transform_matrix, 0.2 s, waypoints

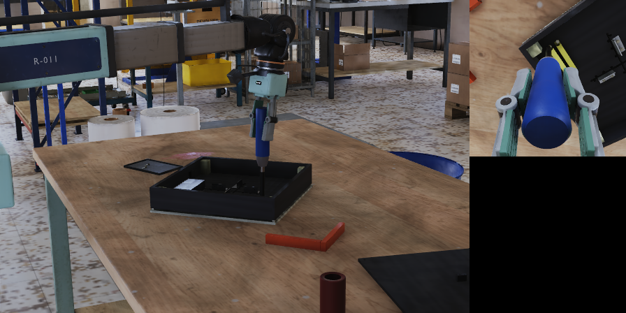R 726 157 202, -17 -4 -98, -25 97 1, 31. Base. Camera 16 -1396 583, 37 90 -25, 92 -39 -2
matrix: -0.953 -0.249 -0.171 0.726 -0.246 0.969 -0.036 0.157 0.174 0.008 -0.985 0.202; gripper: 0.031
base: 0.000 0.000 0.000

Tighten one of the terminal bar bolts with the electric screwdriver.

matrix: -0.955 -0.250 -0.162 0.726 -0.247 0.968 -0.038 0.157 0.166 0.004 -0.986 0.202; gripper: 0.022
